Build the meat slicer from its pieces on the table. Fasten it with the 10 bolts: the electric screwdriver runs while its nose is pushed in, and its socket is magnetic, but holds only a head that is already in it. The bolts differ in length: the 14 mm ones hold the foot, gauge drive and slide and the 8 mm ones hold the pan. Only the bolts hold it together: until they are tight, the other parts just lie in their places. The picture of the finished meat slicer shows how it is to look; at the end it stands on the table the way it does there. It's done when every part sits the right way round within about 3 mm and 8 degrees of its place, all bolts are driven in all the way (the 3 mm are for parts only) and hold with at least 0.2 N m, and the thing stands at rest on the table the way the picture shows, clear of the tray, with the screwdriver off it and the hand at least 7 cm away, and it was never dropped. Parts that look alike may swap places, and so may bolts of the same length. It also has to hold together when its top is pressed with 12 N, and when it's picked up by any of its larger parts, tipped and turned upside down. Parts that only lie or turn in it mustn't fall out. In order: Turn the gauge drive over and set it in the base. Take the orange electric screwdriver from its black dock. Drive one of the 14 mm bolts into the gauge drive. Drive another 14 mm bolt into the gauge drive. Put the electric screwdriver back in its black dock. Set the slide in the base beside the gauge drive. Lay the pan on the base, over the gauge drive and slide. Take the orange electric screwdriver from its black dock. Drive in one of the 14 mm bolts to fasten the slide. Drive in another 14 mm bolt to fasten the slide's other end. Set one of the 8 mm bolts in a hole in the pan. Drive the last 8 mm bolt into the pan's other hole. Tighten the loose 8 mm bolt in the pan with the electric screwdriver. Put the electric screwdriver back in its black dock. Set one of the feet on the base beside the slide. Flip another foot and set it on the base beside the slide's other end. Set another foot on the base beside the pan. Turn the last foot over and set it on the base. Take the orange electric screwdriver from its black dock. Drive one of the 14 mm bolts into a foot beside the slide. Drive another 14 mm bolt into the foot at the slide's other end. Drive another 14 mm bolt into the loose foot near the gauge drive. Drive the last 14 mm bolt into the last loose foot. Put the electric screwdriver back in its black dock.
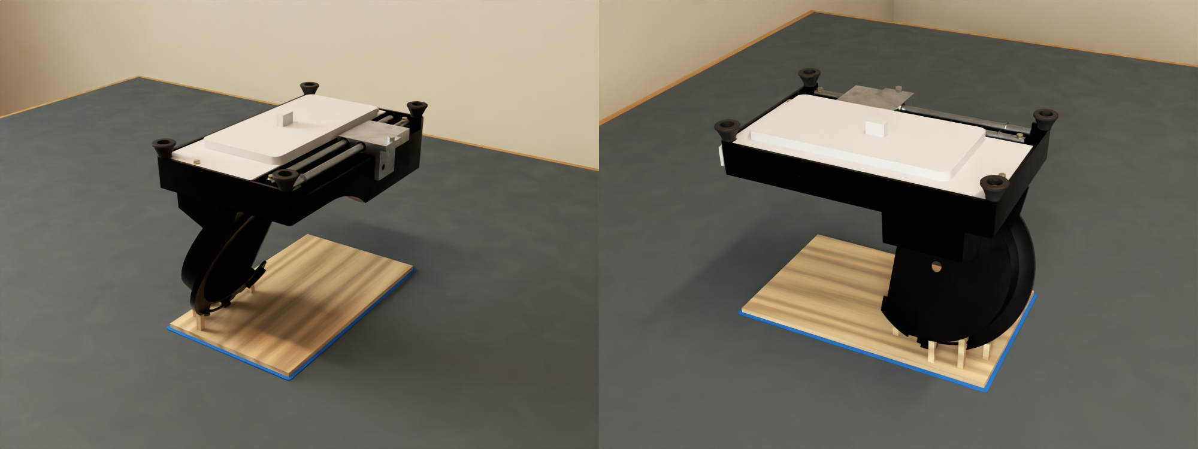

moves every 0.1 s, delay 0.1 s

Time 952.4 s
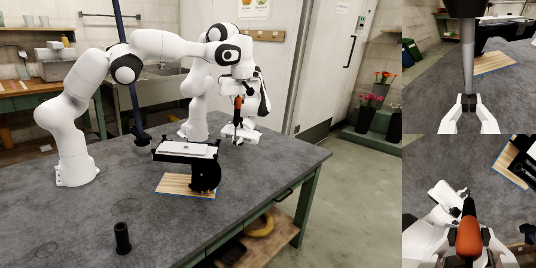C525 R542583513501600498407500464034e425534483 L542634514454523414412501547015e527510577

hold
hold
hold
hold
R500498500
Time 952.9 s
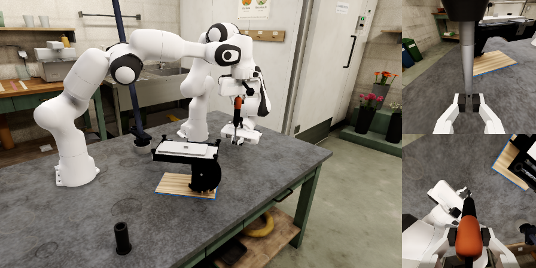C525 R542583513501600498407500464034e425534483 L542634514454523414412501547010e527510577

R500496501
R500495501 L501500501
R501493501 L502500504
R501490500 L505500511
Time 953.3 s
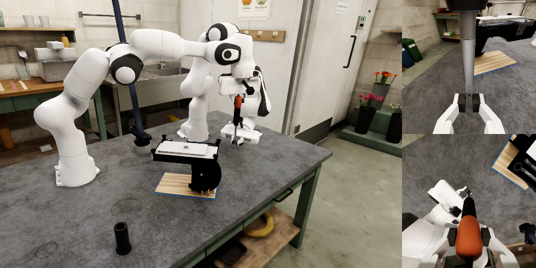C525 R542581513501600498407500464034e426535483 L542634515454523414412501547010e527510577

R501487500 L508500516
R500489500 L509500519
R500492499 L508501517
L505501511
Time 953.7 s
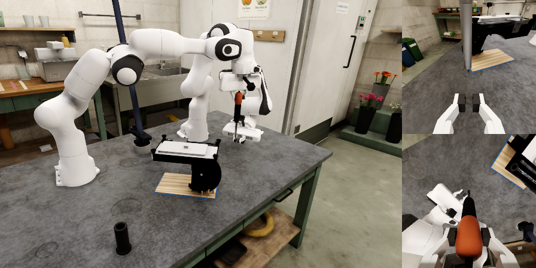C525 R542577513501600498407500464034e426536484 L546634522454523414412501547010e529510579

hold
hold
hold
hold
hold
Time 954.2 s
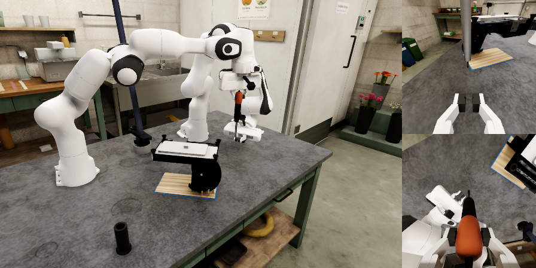C525 R542577513501600498407500464034e426536484 L547634523454523414412501547010e529510580

hold
hold
hold
hold
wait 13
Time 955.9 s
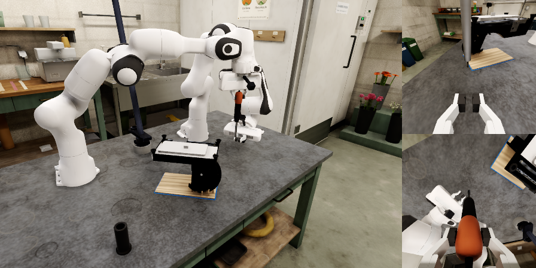C525 R542577513501600498407500464034e426536484 L547634523454523414412501547010e529510580

hold
hold
hold
hold
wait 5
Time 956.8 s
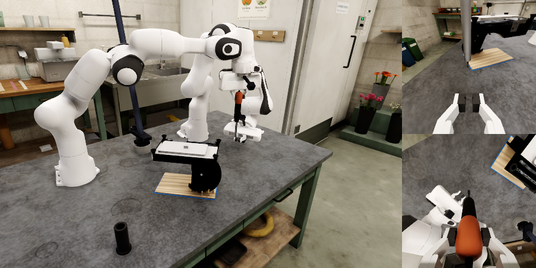C525 R542577513501600498407500464034e426536484 L547634523454523414412501547010e529510580

hold
hold
hold
hold
hold
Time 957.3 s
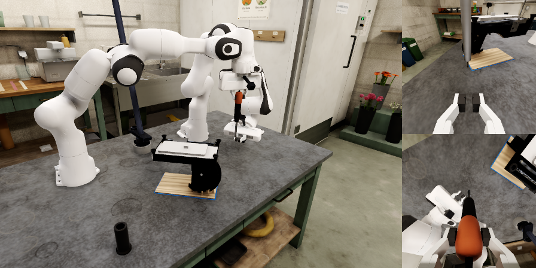C525 R542577513501600498407500464034e426536484 L547634523454523414412501547010e529510580

hold
hold
hold
hold
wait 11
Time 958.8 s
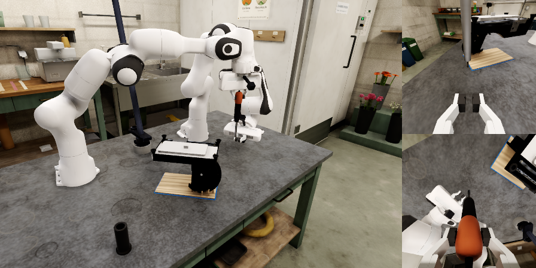C525 R542577513501600498407500464034e426536484 L547634523454523414412501547010e529510580

hold
R499497500 L500500501500500500505
R498493497 L500500504500501497500
R495487493499499500500 L501500508500503493500
R491478486498498499500 L503502513500506488497
R486470481498498499500 L505504519500509483500
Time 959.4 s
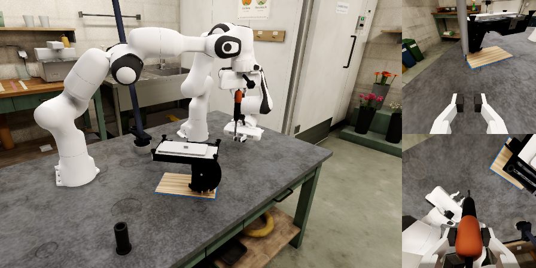C525 R540573511501600497407500463034e424532483 L547634525453525415414507550015e528509581

R484465474498499500500 L507506523501511479500
R482467471498499501500 L507507526501512477500
R480471466 L506507527500514477500
R477475464 L505506528500515477500
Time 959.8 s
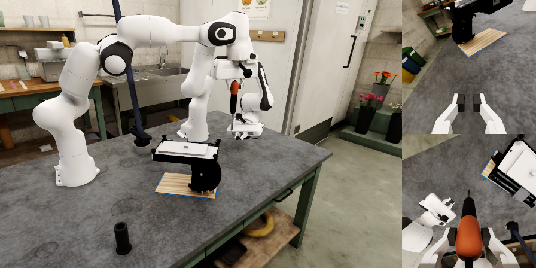C525 R533560500501600494408499460034e415522478 L550637535450539423429533563012e525507585

R476481463501502500500e468473490 L506506528500515478500
R476488466502502500500 L507507527500516479500
R479498471502502500500 L507507527500517479500
R484506478 L507506527500518479500
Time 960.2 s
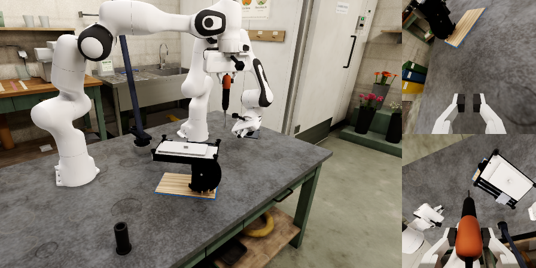C525 R522554486502600496407500462034e402512475 L554639546448554433460553574012e523506588

R491508488501501500500 L507505526499518480500
R497506494 L507505524499519481500
L507505524499519482500
L508505525499520483500
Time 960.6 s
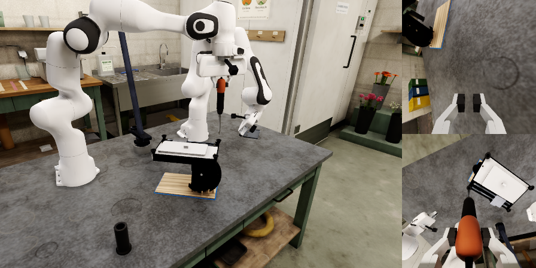C525 R519557481502600498407501463034e398510475 L557641557449566445498563578012e520505591

R500499500 L507506526499520483500
L506506525499520484500
L506506524499521484500
L507507524499521485500
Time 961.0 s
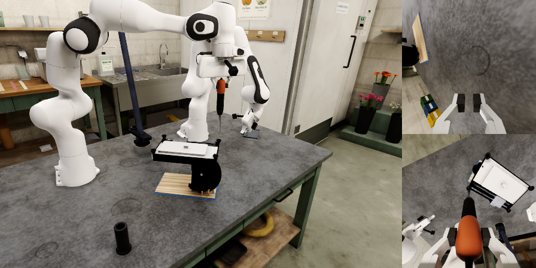C525 R519557481502600498407501463034e398510475 L561643568452577457536562570012e519504592

L507507524499522485500
L507507525499522485500
L507505524499523486500
L507504523499523487500
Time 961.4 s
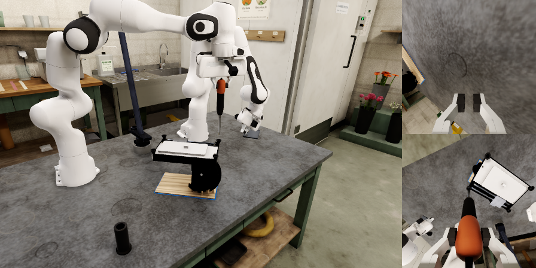C525 R519557481502600498407501463034e398510475 L565646578458585469569552550012e519504594

L507505524500523487500
L507505525500523488500
L507505525500523488500
L506504525500524488500
